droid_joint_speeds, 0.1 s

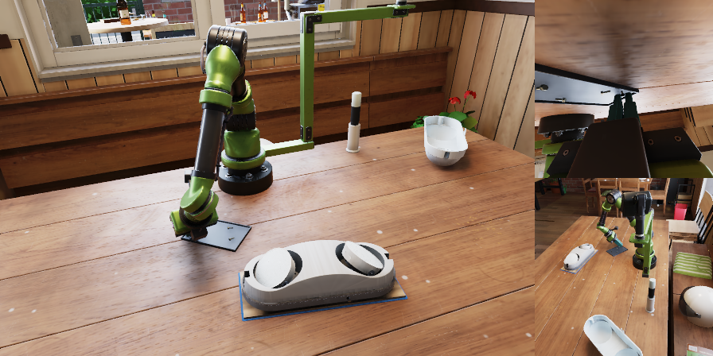R joints 13 40 -14 111 -38 77 -48, 215 -193 21, -66 -11 -74, 17 -99 -1, 7. Camera 967 -203 556, -84 24 -49, 30 95 -5

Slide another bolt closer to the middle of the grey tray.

[0.00, 0.00, 0.00, 0.00, 0.00, 0.00, 0.00, 0.92]
